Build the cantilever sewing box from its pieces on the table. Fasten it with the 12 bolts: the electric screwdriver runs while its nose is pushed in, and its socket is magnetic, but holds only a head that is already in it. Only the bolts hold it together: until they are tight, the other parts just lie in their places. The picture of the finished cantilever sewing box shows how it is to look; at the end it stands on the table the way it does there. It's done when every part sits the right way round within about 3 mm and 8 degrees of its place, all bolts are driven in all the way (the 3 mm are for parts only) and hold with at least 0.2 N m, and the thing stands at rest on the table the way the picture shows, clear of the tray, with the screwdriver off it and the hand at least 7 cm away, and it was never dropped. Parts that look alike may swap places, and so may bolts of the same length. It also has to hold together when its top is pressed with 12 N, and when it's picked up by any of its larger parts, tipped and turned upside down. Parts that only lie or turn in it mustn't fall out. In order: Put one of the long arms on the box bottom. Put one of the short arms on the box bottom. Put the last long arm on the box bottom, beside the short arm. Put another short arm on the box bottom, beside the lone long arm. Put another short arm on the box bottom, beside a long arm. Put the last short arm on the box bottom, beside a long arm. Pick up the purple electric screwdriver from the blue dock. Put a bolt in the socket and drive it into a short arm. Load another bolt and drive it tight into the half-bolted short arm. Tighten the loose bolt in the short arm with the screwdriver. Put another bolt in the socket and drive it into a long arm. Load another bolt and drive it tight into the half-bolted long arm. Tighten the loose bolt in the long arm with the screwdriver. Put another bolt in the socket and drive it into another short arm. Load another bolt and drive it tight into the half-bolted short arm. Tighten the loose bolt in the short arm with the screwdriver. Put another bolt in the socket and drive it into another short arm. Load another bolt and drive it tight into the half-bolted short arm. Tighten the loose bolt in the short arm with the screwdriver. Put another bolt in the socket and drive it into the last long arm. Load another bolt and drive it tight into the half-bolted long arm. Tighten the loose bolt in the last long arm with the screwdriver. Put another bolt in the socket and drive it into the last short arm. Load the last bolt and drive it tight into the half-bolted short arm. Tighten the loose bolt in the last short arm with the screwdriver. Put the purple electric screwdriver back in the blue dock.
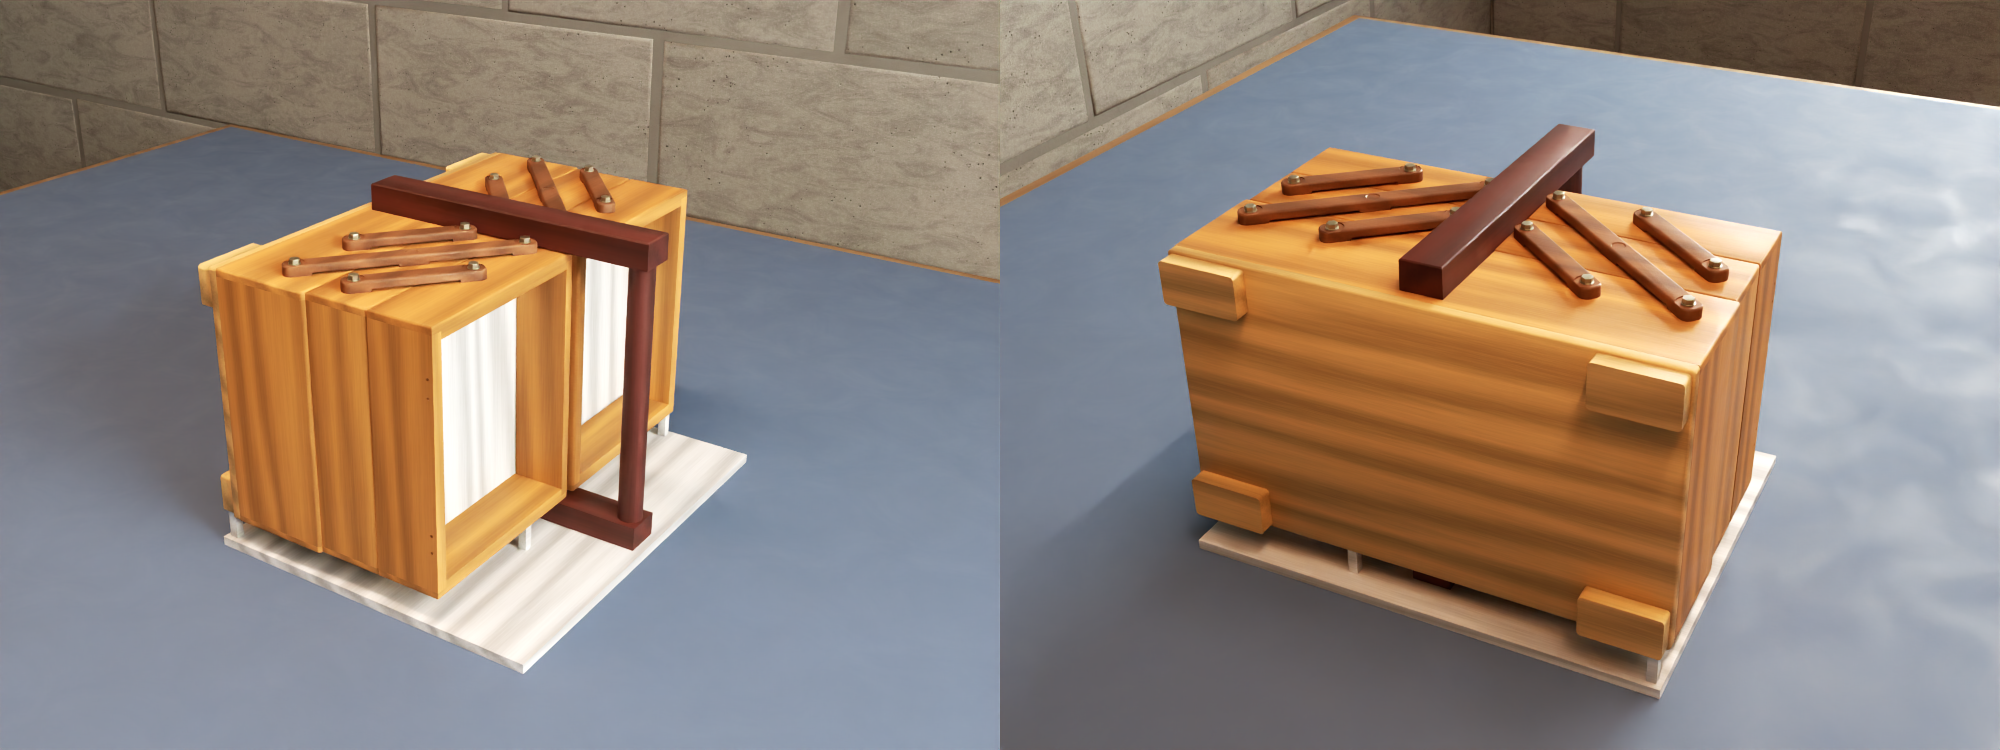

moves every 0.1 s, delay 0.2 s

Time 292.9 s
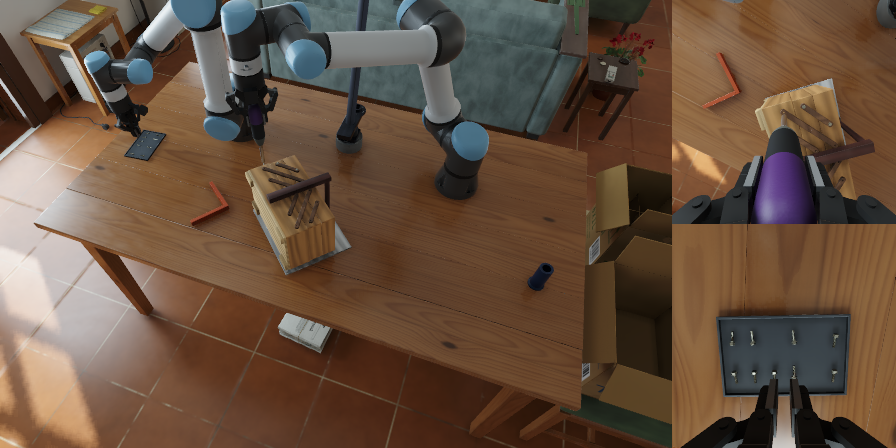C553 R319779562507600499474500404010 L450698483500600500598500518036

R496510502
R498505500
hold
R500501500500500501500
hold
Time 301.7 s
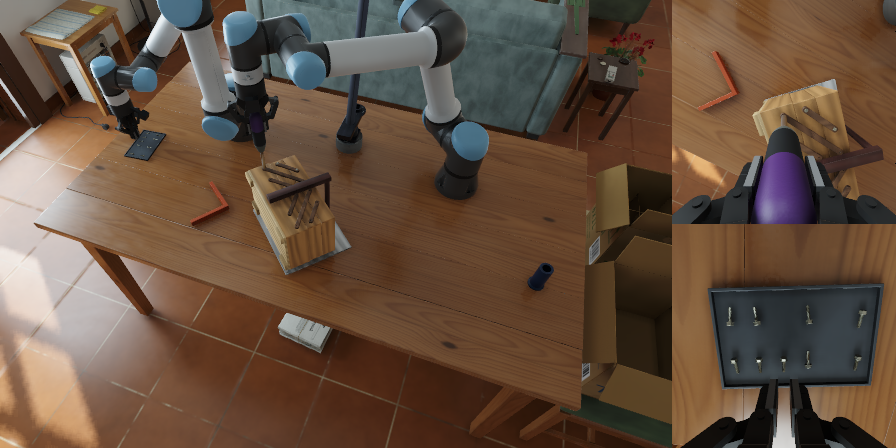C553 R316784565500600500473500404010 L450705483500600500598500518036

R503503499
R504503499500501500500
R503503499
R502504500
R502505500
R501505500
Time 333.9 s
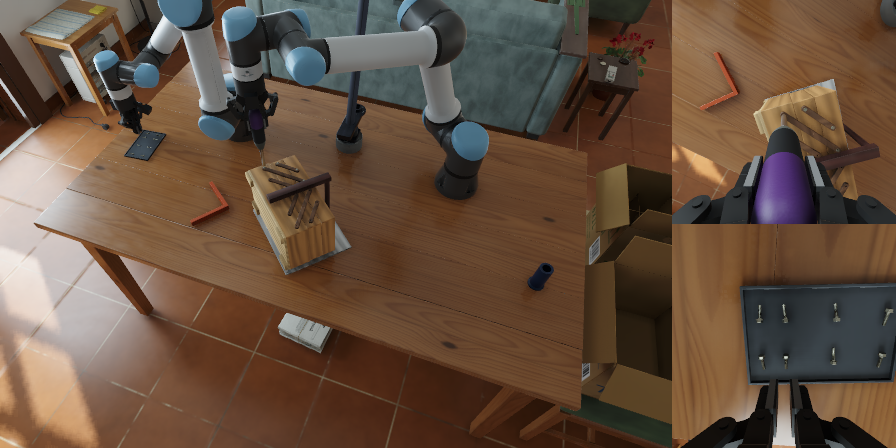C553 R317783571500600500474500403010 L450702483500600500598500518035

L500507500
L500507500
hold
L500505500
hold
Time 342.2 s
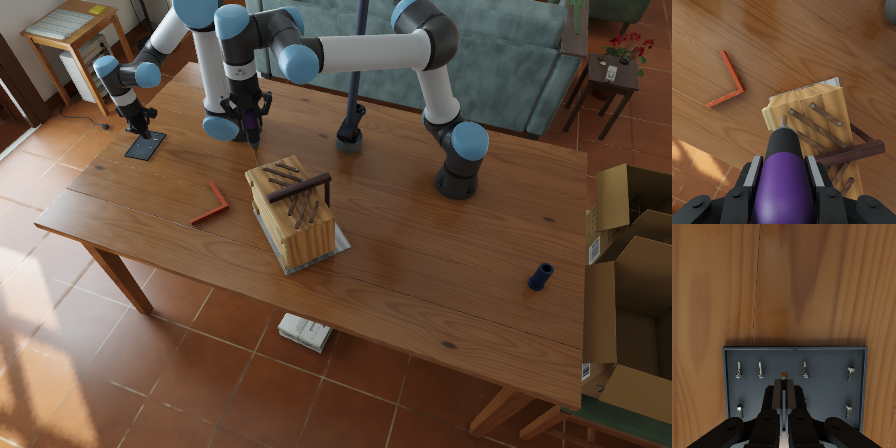C553 R330781560515599498475502403002 L445699481500600500598500518036

R537492464496498484500 L465514481
R536492466497499484500 L474523487
R538492465497499484500 L484529492
R539493464496499484500 L493528495
R539496465496499484500 L498521497
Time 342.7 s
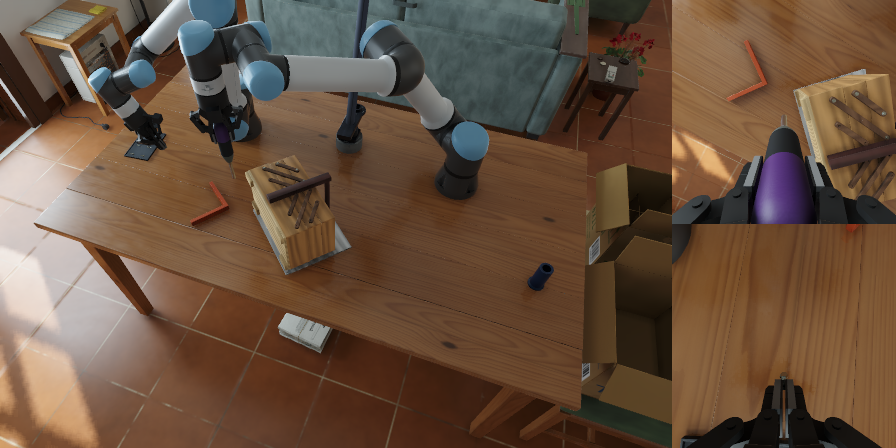C553 R350777540542591494479504402002 L428705471501600500598499518035

R538496465497499484500 L500514499
R538494466497499484500 L501509500
R537492466496499484500 L501505500
R535492466496499484500
R534492466497500484500
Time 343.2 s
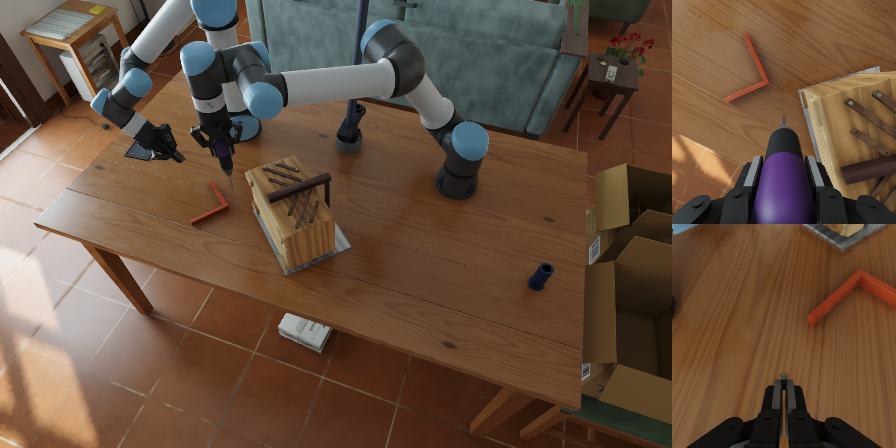C553 R372774521565575492483504402002 L427715470500600500598500518035

R534491465497500484500 L500498500
R534492465496499484500
R535494464496499484500
R536495464497500484500
R536493464497500484500
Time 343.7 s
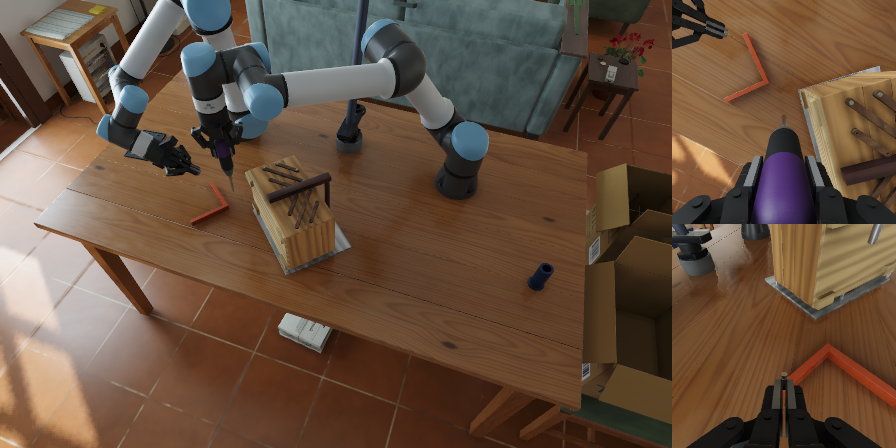C553 R391769502584554491487503401002 L427716470500600500598500518035

R536492466497500484500
R535493467497500484500
R534494468497500485500
R532495471497500486500
R528496476498500488500
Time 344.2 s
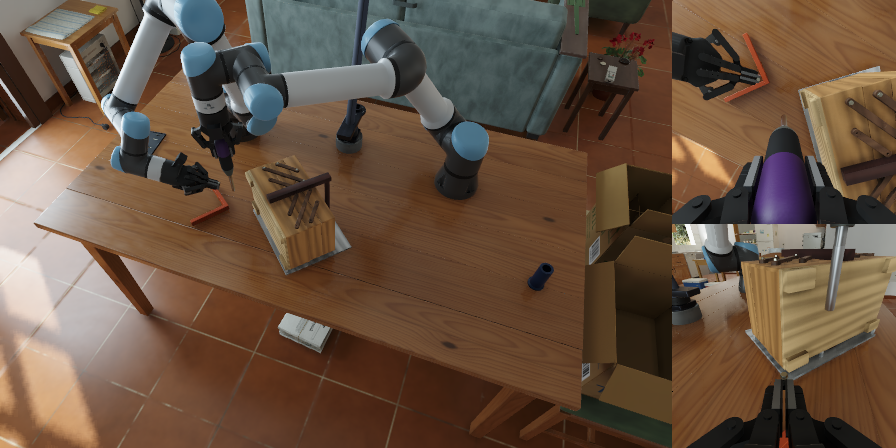C553 R410765484596528491490502401002 L427716470500600500598500518035

R522497482498500490500
R516498487498501493500
R510499491499501496500
R505500495500500498500
hold
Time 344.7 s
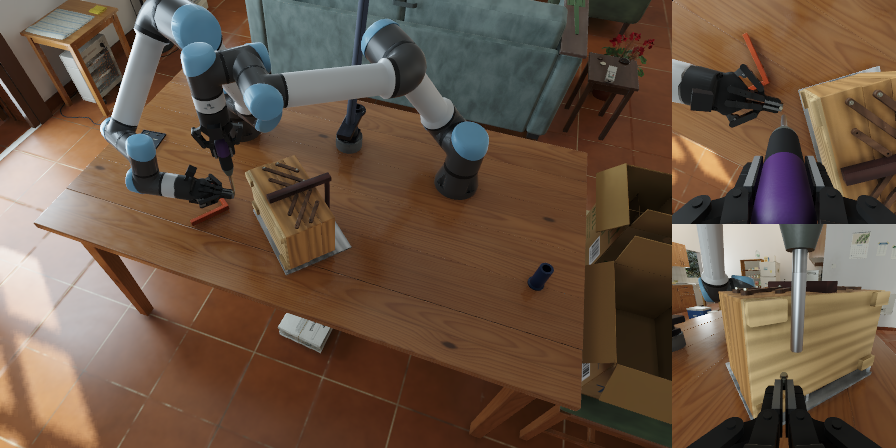C553 R423763473599511491491500400002 L427716470500600500598500518035

hold
hold
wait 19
L499501501
L498506504
L497510506
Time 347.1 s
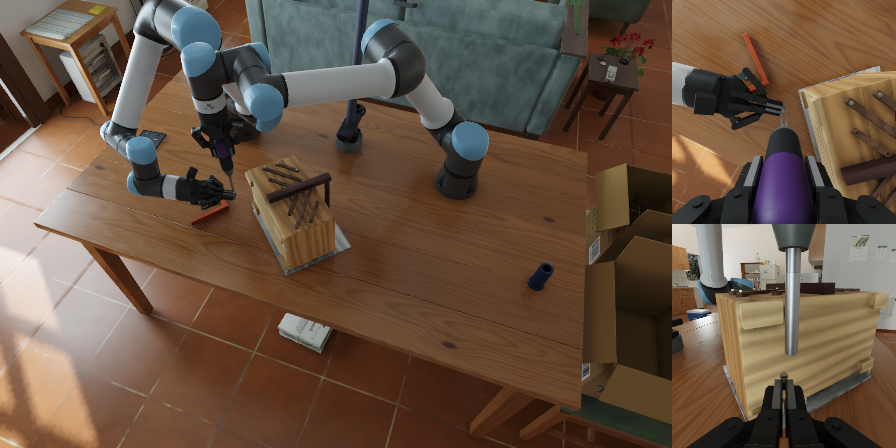C553 R423763472599510491491500400002 L427716470500600500598500518035

L498509504
L499506501
L500504500
L500504500
L500504500
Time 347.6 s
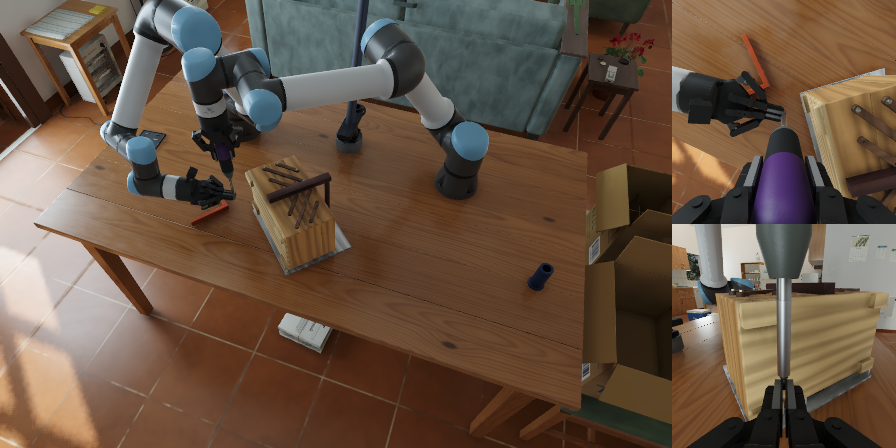C553 R423764472599510491491500400002 L426720472500600500598500518035

L500504500
L500504500
hold
L500504500
hold
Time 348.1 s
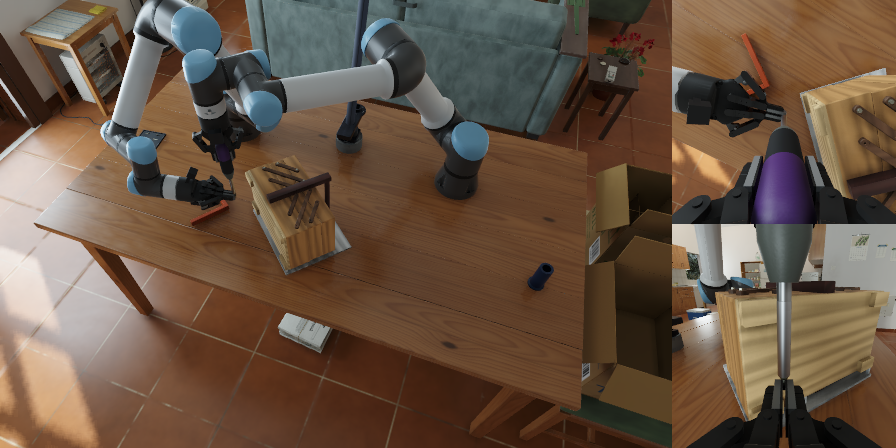C553 R423764472599510491491500400002 L426721472500600500598500518035

hold
hold
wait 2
L500501500
L500499500
L500499500
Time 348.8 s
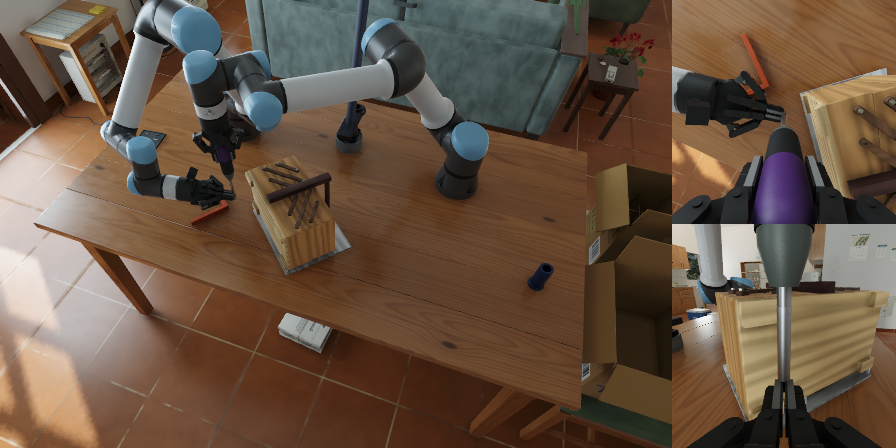C553 R423764472599510491491500400002 L426722472500600500598500518035

L500499500
hold
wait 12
R500499500500500500514
R500500500500500500505
hold
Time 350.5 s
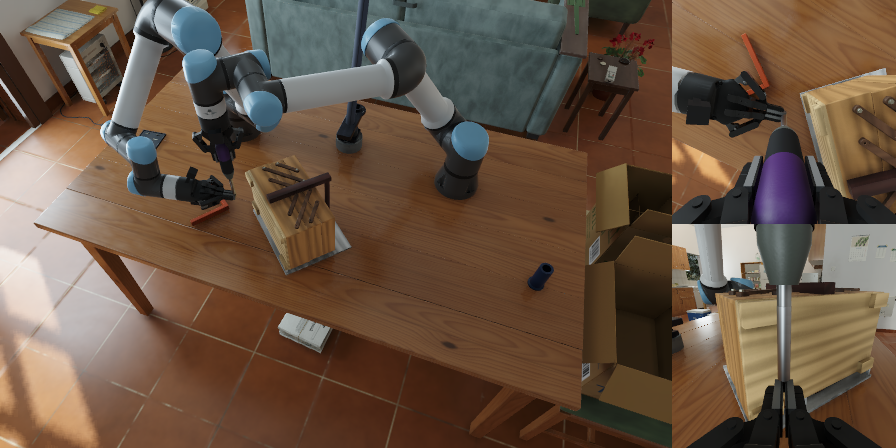C553 R423763472599510491491500400002 L426721472500600500598500518035

hold
hold
R499499500 L500497500
R496499500 L500495500
R491499502498499500500 L500492500
R485499505496496500500 L500488500
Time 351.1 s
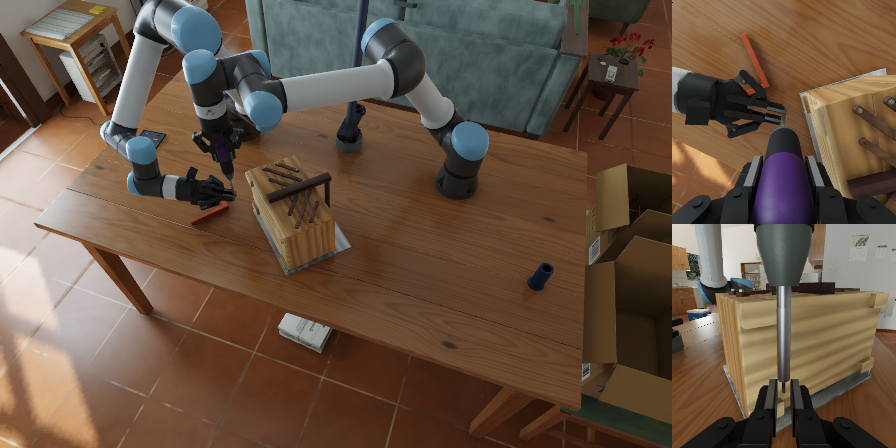C553 R423763472599510491491501400011 L426721472500600500598500518035

R481499508494493501500 L501481501
R479500511492490501500 L501472501
R479500514490488501500 L505465501
R481500516489486502500 L509463501
R483501516488486502500 L518467500
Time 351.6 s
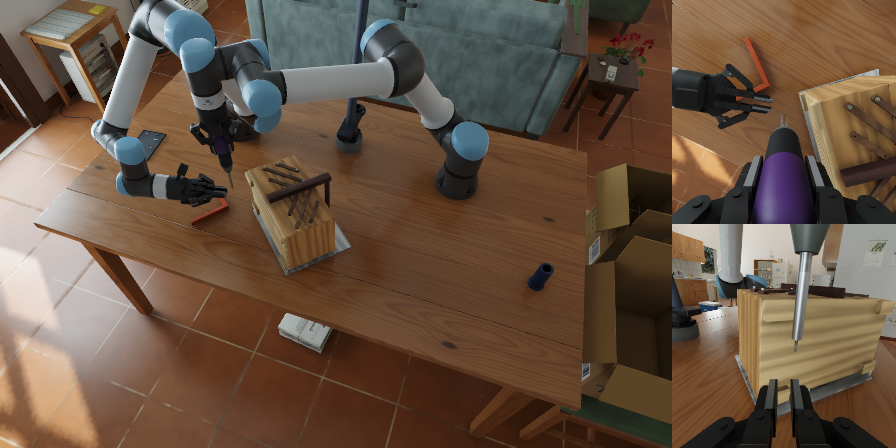C553 R415763476599511500501491400011 L426712472500600500598500518036

R482502516488486502500 L528474499
R481503517488485502500 L536481499
R481502517488486502500 L539488499
R481503518488486502500 L537494499
R482504518488486502500 L532498498
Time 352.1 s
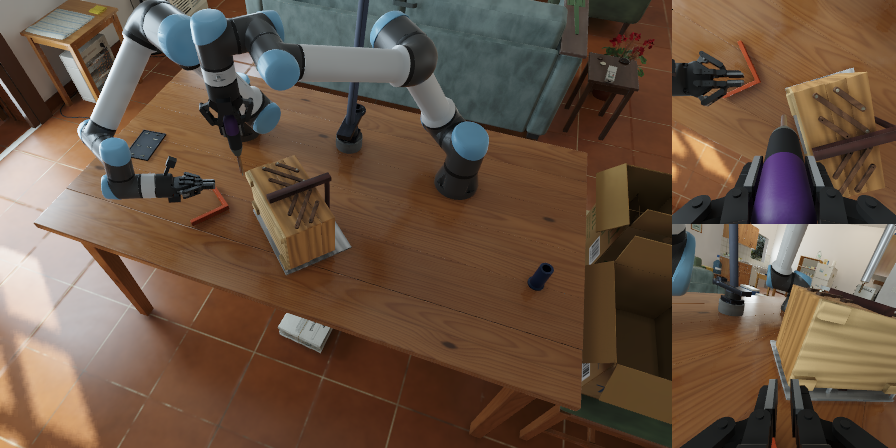C553 R404764485596517521526470408011 L438697472500600500598500518035

R483504519488485502500 L525501499
R483502519488485503500 L516503500
R483502519488486503500 L510504500
R483503519489486502500 L506503500
R483504519488485502500 L503500501
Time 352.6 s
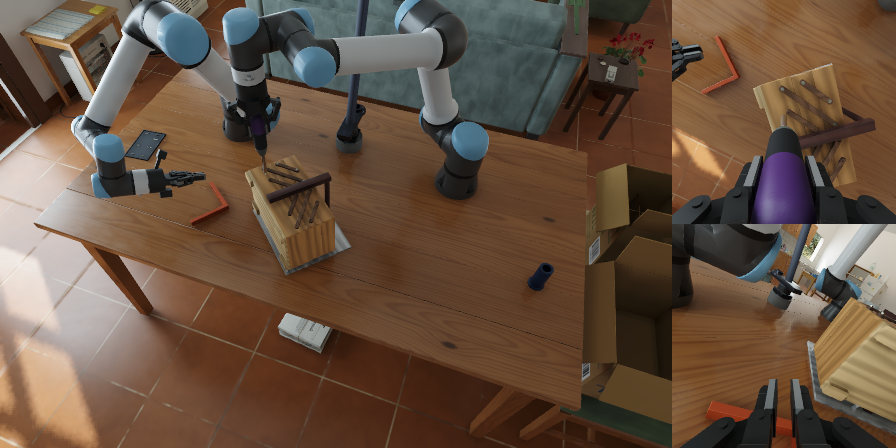C553 R394765495587528540549452427011 L454697472500600500598500518035

R482503518488485503500
R481503518488486503500 L500499500
R482503518488486503500
R483503518488486503500
R482503518488485503500
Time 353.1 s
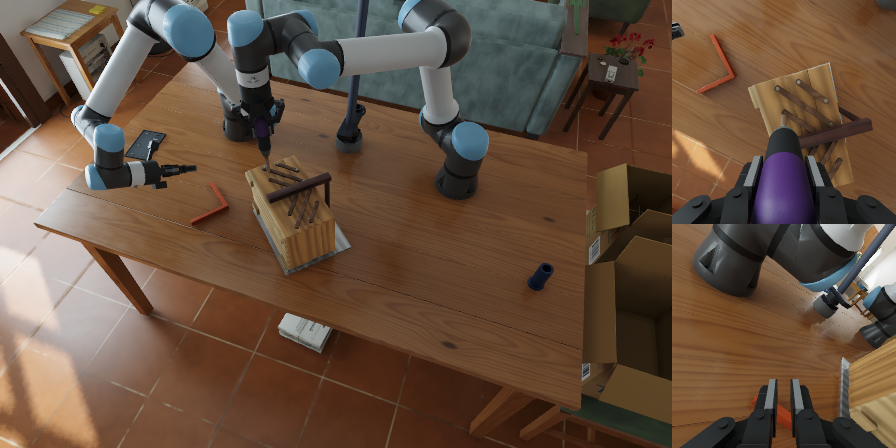C553 R384767505574541553566441454011 L455698472500600500598500518035

R481503518488485503500
R482502518488486503500
R483502518488486502500
R483502517488486502500 L500499500
R482502517487485503500
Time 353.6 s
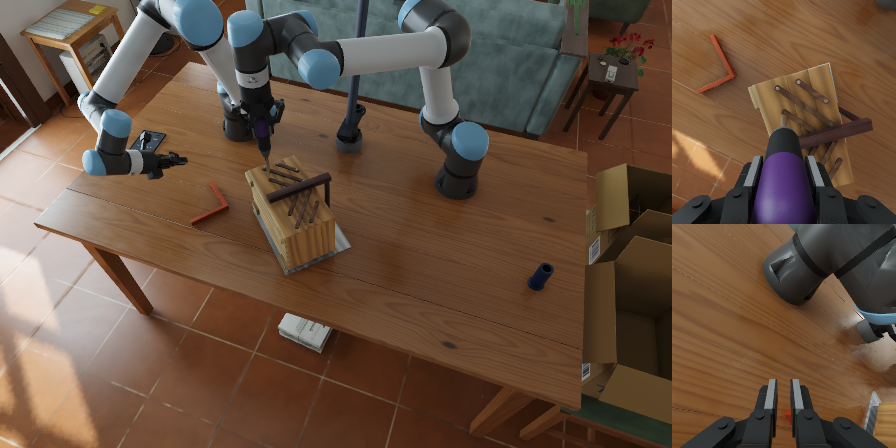C553 R374769516557557559576437487011 L455698472500600500598500518035

R482502516487486503500
R482502516488486503500
R481502517488486503500
R482502516488486503500
R482503516488486503500
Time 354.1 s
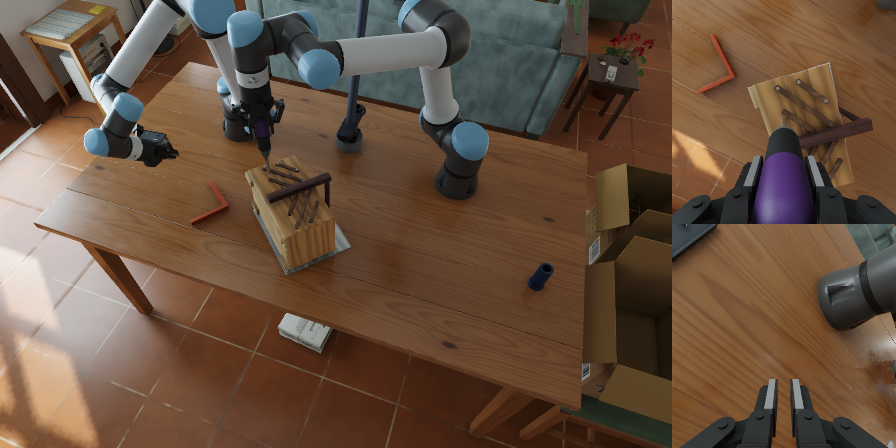C553 R364770525540572556577440521011 L455698472500600500598500518035

R483503516488486503500
R483503518487486503500
R483503518487486503500
R483504518488486503500
R483504517488486504500
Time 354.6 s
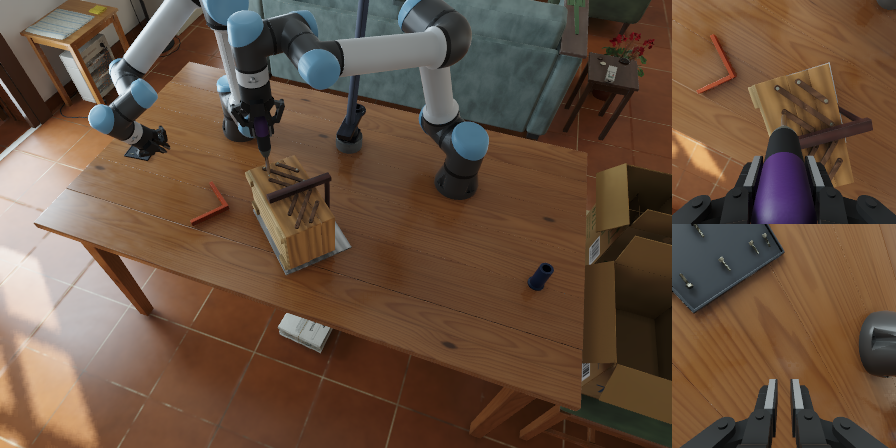C553 R354771534524586546570452553011 L455698472500600500598500518035

R484504516488487503500
R484505515488487503500
R484506515488486503500
R484506516488486503500
R484506517488486503500
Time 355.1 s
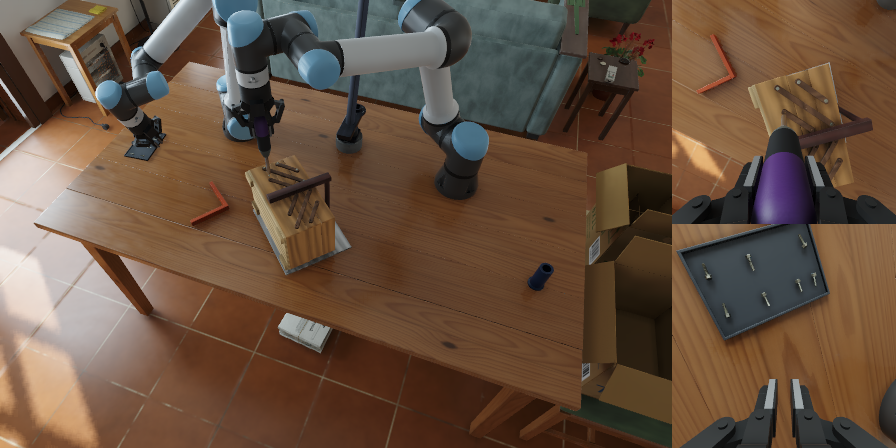C553 R345774544510595529555470578011 L455698472500600500598500518035

R485508515488487503500
R486511512489488503500
R488513510491489502500
R492514507493492501500
R495514504495495501500
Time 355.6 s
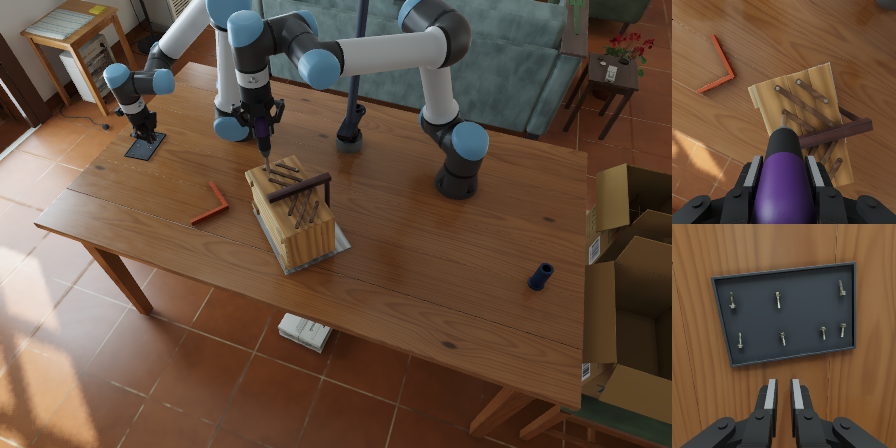C553 R336778552501600508533492594011 L455698472500600500598500518035

R498511502
R500506501
hold
hold
hold
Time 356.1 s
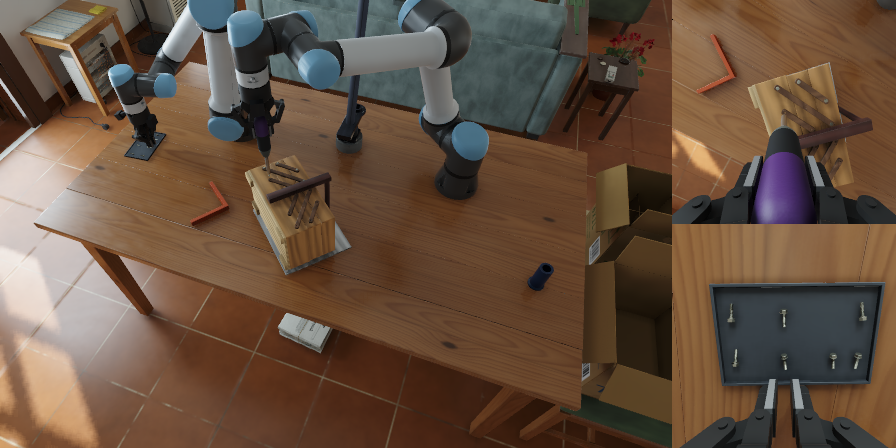C553 R334784554500600501525499597011 L455698472500600500598500518035

R500500500
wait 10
L500500501
L501501501
L501502501
L501503501
L501504500
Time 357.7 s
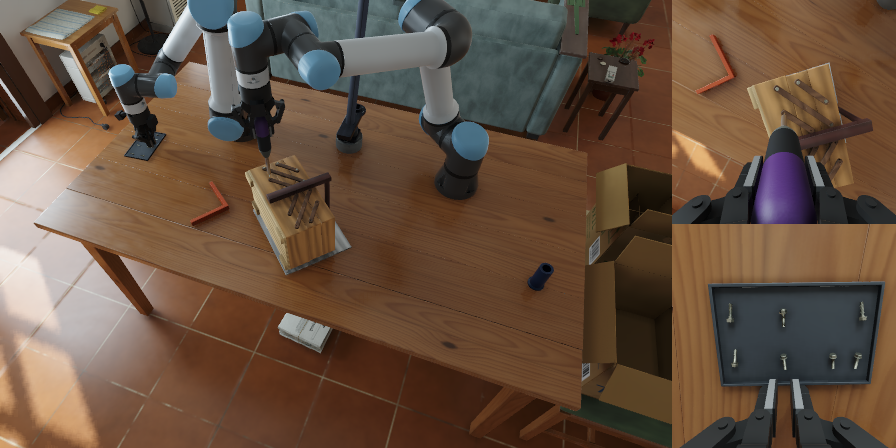C553 R334784554500600501525499597011 L456699472500600500598500518035

L500504500
L500503500
L500503500
L500502500
L500503500
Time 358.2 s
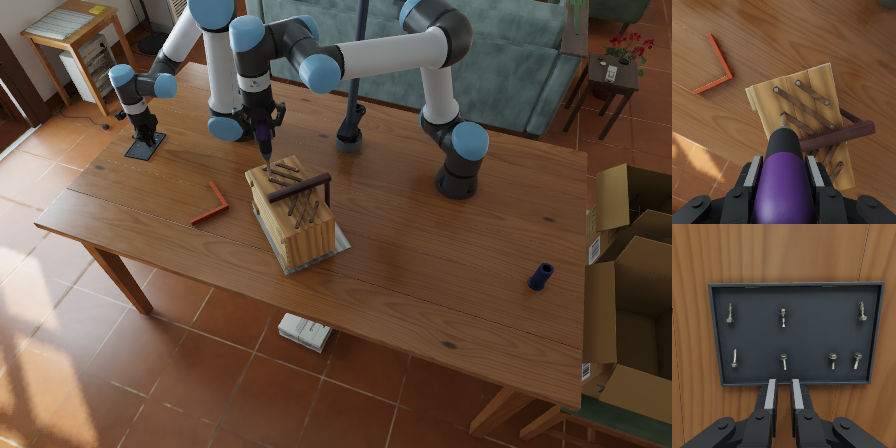C553 R334784554500600501525499597011 L456701472500600500598500518035

L500502500
L500502500
L500502500
L500503500
L500502500
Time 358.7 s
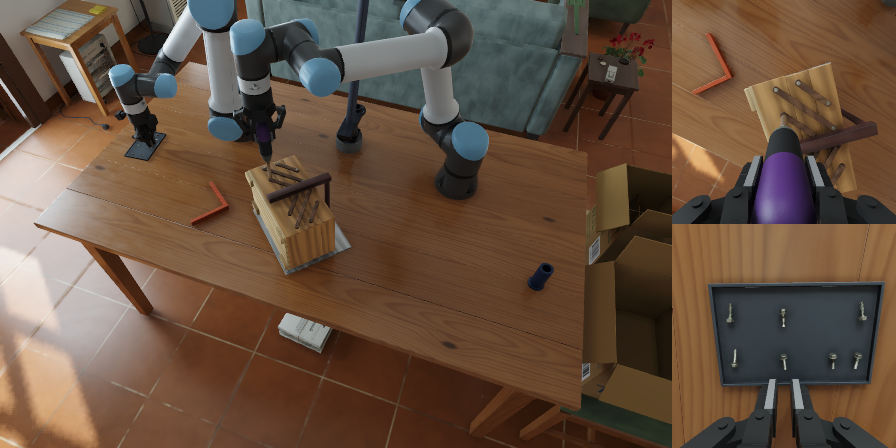C553 R334784554500600501525499597011 L456703472500600500598500518035

L500499500
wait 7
L500500500
L500502500
L500503500
L500505500
L500505500
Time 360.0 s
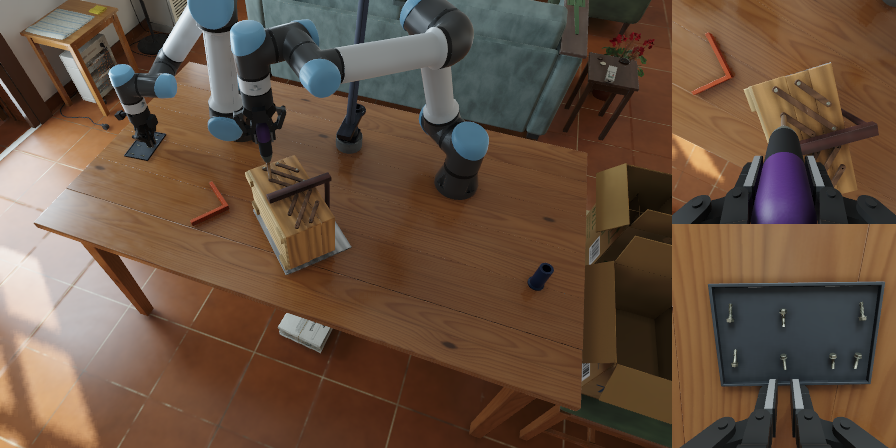C553 R334784554500600501525499597011 L456704472500600500598500518035

hold
hold
hold
hold
hold
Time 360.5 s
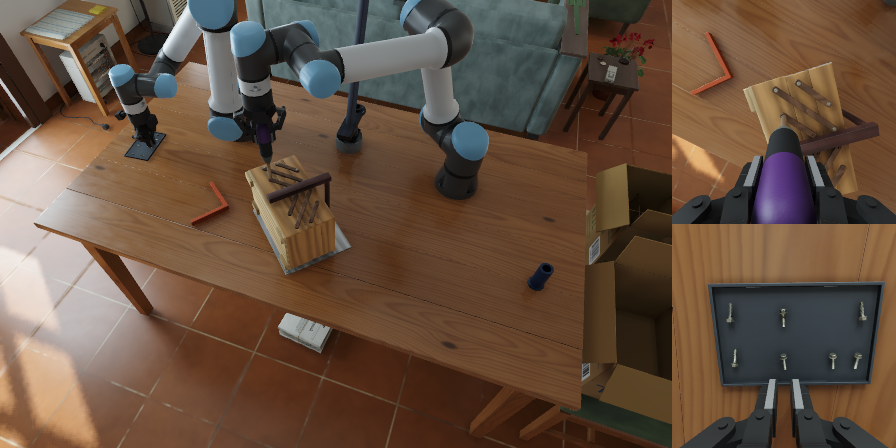C553 R334784554500600501525499597011 L456704472500600500598500518035

hold
hold
hold
hold
hold
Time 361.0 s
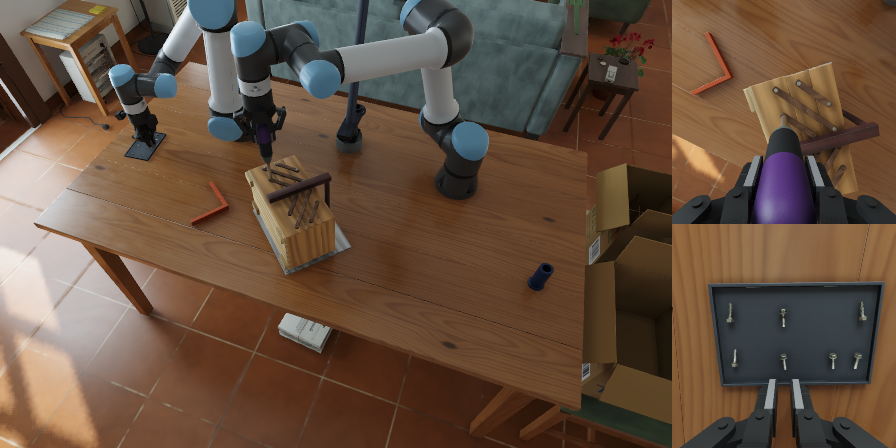C553 R334784554500600501525499597011 L456704472500600500598500518035

hold
hold
hold
hold
hold
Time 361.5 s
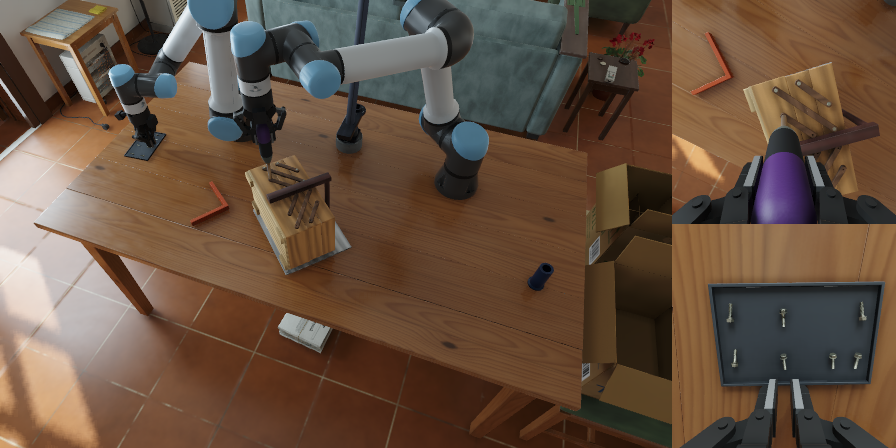C553 R334784554500600501525499597011 L456704472500600500598500518035

hold
hold
hold
hold
hold
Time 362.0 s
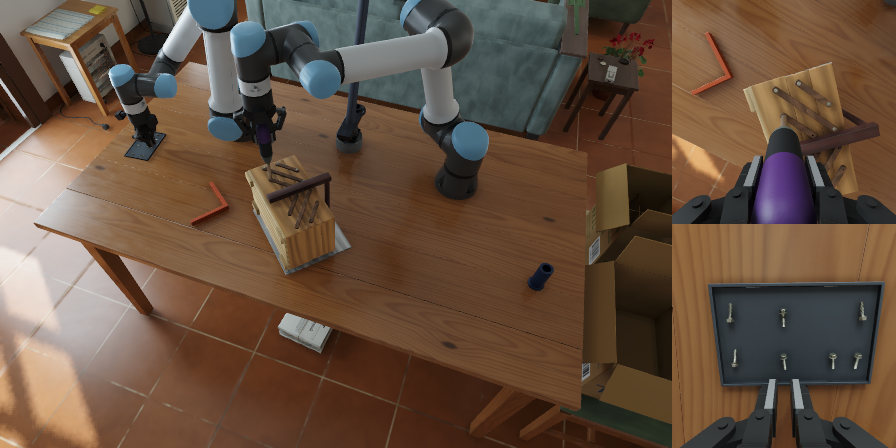C553 R334784554500600501525499597011 L456704472500600500598500518035

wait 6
L500503500
hold
L500503500
hold
L500503500
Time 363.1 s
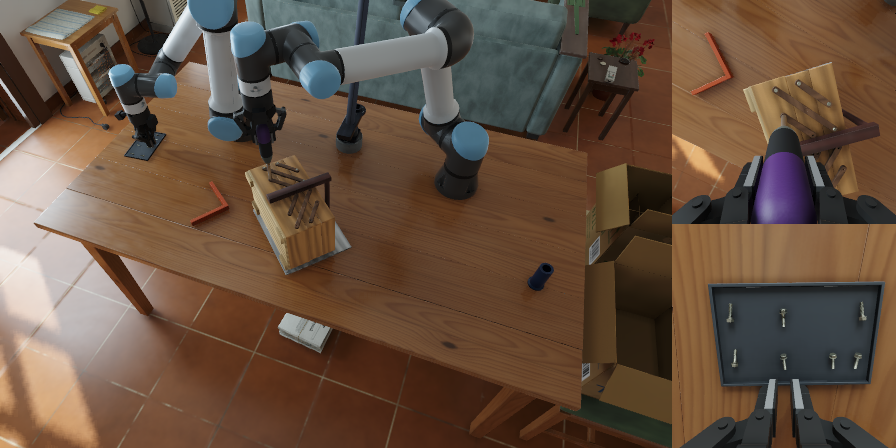C553 R334784554500600501525499597011 L456704472500600500598500518035

hold
hold
hold
hold
hold
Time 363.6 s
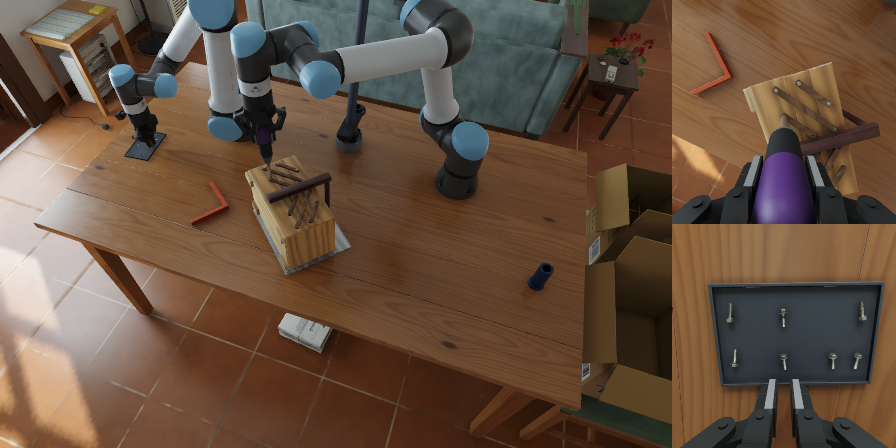C553 R334784554500600501525499597011 L456705472500600500598500518035

hold
hold
hold
hold
hold
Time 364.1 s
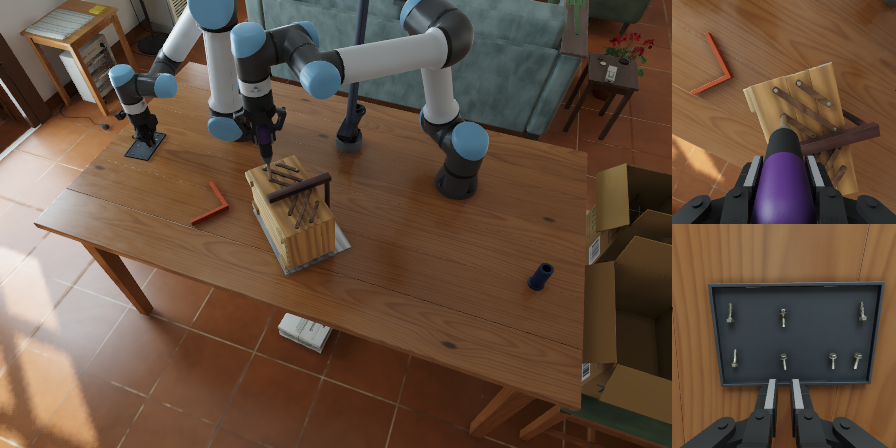C553 R334784554500600501525499597011 L456705472500600500598500518035

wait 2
R499501500
R498502501
R497502501
R496502501
R496503501499500500500
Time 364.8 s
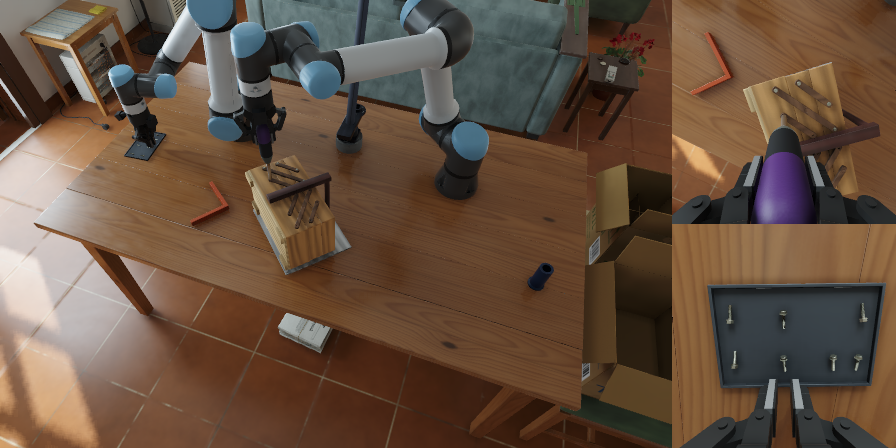C553 R333785555500600501525499597011 L456705472500600500598500518035

R496503502
R498504501
R499504500
R500505500
R500505501
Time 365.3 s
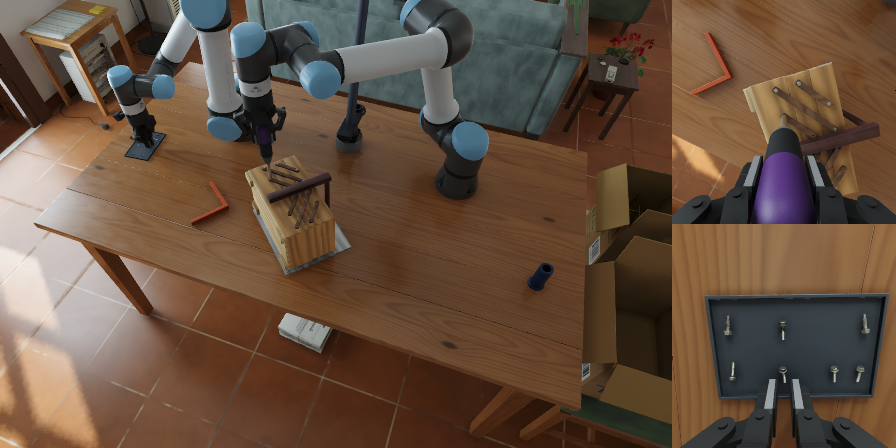C553 R331787555500600500525500597011 L456705472500600500598500518035

R500505500
R500504500
R500504500
R500504500500499499489
R500500500500500500500 L500499500
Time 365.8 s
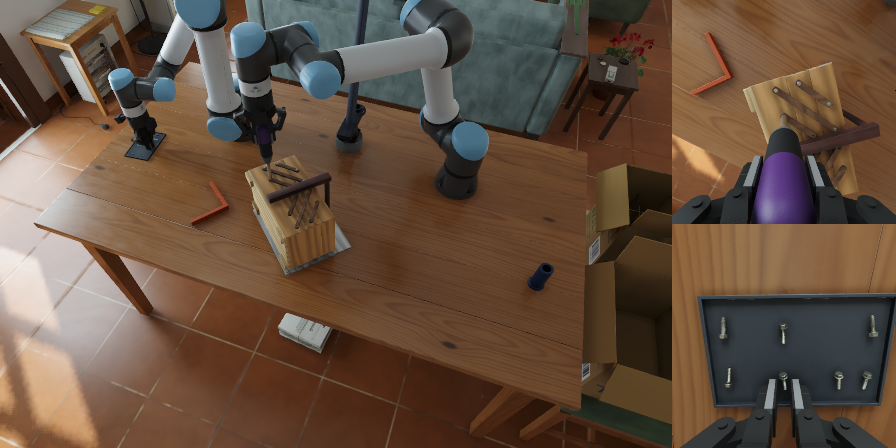C553 R331789555500600500525500597011 L456705472500600500598500518035

hold
hold
hold
hold
hold
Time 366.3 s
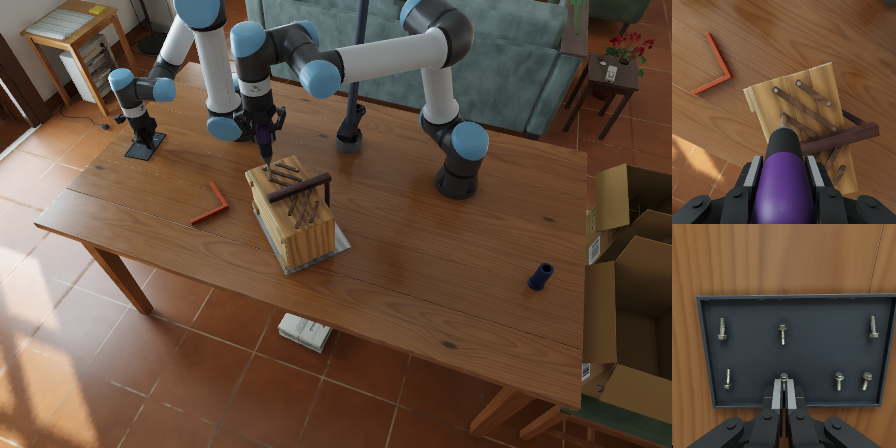C553 R331789555500600500525500597002 L456704472500600500598500518035

hold
hold
hold
hold
hold
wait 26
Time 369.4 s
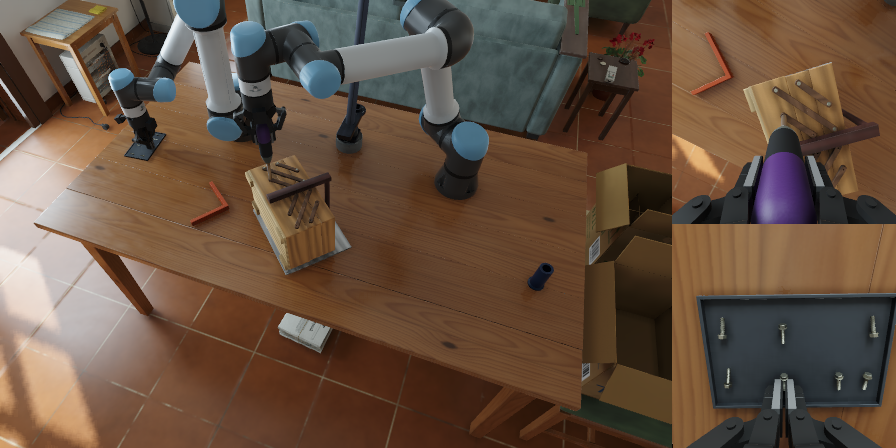C553 R331789555500600500525500597002 L456704472500600500598500518035

hold
hold
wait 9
R501498499 L500499500
R503496497501501500500 L500497500
R506492493503503500500 L500491501
